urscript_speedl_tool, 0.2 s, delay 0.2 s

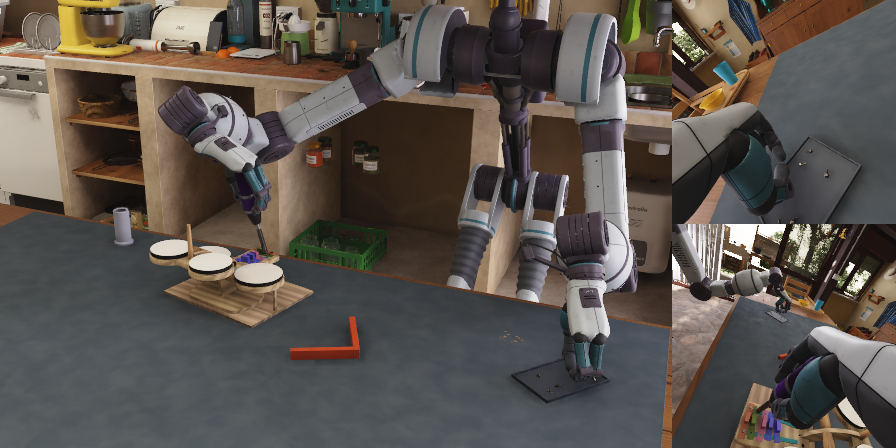R -182 590 1618, 24 97 3, 71 -15 -69, 24, tips 22 35 153, 34 78 154, 9 82 154. L 427 758 1198, -3 100 -3, -4 3 100, 0, tips 24 -45 133, 27 -72 135, 8 -54 93. Base. Camera 1547, 0 37 93, 100 0 0

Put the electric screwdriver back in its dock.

speedl(in_tool([0.000, 0.000, 0.000, 0.00, 0.00, 0.00]), a=5) # right
rq_move(234) # right
set_thumb([0.000, 0.000, 0.000]) # right
set_index([0.000, 0.000, 0.000]) # right
set_middle([0.000, 0.000, 0.000]) # right
speedl(in_tool([0.000, 0.000, 0.000, 0.00, 0.00, 0.00]), a=5) # left
rq_move(255) # left
set_thumb([0.000, 0.000, 0.000]) # left
set_index([0.000, 0.000, 0.000]) # left
set_middle([0.000, 0.000, 0.000]) # left
set_base([0.000, 0.000, 0.00])
